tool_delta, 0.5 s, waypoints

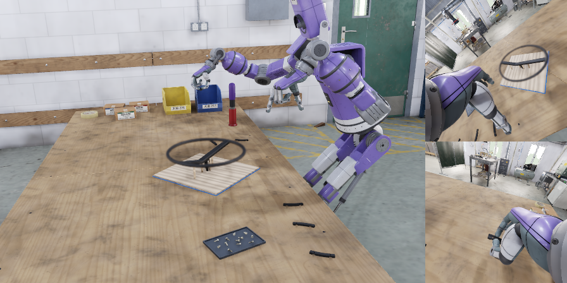R -81 452 2171, 3 93 -37, -100 0 -8, 1, tips 18 34 106, 19 56 108, 7 44 66, -10 41 59. L 236 366 1408, 0 100 0, 99 0 15, 72, tips 15 12 123, 15 -105 124, 6 -44 74, -10 -40 66. Base. Camera 646, -1 32 95, 100 4 0

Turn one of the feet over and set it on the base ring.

R524498441500500500499t500503499i501497498m500500501r500500500 L500500500500500500499t500500500i500500501m500500500r500500501
